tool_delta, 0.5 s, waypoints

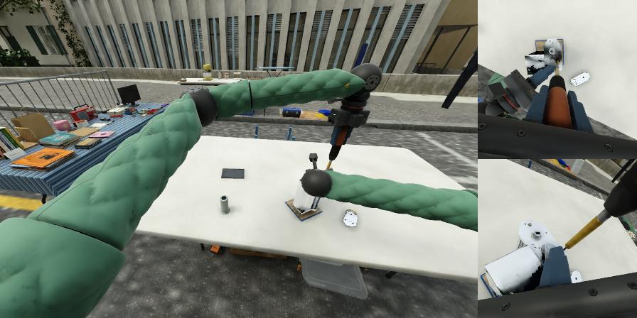R 351 447 520, 52 49 70, 78 -61 -15, 0. L 371 282 531, 0 100 1, 99 0 14, 29. Base. Camera 669, 0 56 83, 100 0 0

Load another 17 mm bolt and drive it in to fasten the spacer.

R495495505502498500501 L499499501500500500471 B500500500
